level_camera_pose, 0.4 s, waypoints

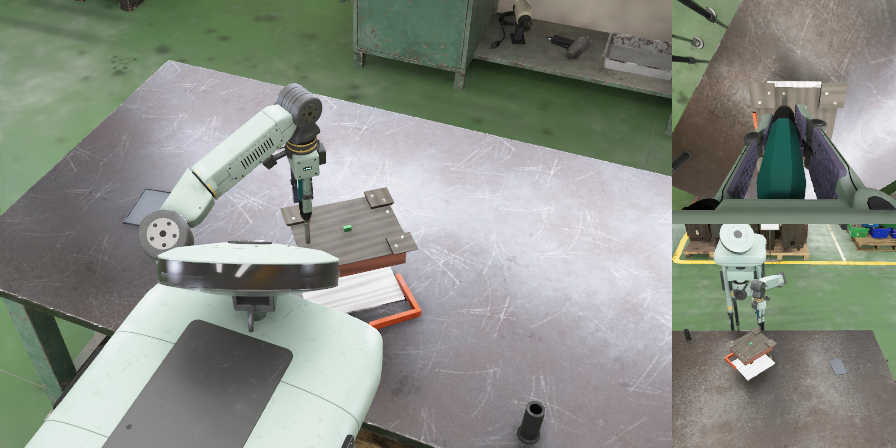R -81 1110 1248, 1 100 0, -28 0 96, 27. Base. Camera 1448, -1 69 73, 100 1 0
R480778562501600500472500596027 B500500500

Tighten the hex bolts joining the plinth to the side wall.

R480777562501600500472500596000
